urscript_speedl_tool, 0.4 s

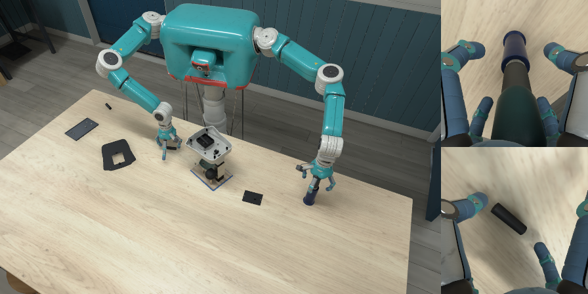R -262 1043 967, 0 100 0, -99 0 16, 76, tips 0 -45 123, 94 0 110, 0 44 123, -96 0 108. L 361 940 668, 0 100 1, -80 0 60, 83, tips 0 48 123, 49 0 123, 0 -48 123, -49 0 123. Base. Camera 1079, -1 74 67, 100 1 0

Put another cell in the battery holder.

speedl(in_tool([-0.016, 0.000, 0.011, -0.02, 0.26, -0.01]), a=5) # right
rq_move(100) # right
set_thumb([0.000, 0.000, 0.000]) # right
set_index([0.000, 0.000, 0.000]) # right
set_middle([0.000, 0.000, 0.000]) # right
set_ring([0.000, 0.000, 0.000]) # right
speedl(in_tool([0.000, 0.000, 0.000, 0.00, 0.00, 0.00]), a=5) # left
rq_move(86) # left
set_thumb([0.000, 0.000, 0.000]) # left
set_index([0.000, 0.000, 0.000]) # left
set_middle([0.000, 0.000, 0.000]) # left
set_ring([0.000, 0.000, 0.000]) # left
set_base([0.000, 0.000, 0.000])
